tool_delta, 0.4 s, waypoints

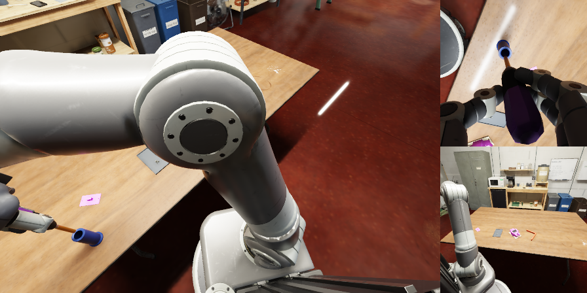R -439 442 104, -12 98 13, -95 -16 28, 22, tips 0 -23 173, 30 10 175, 0 22 179, -30 99 175. Base. Camera 722, 0 82 57, 100 0 0

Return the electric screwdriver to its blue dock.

R513490563499499499485t500521491i500489495m500478492r500500500
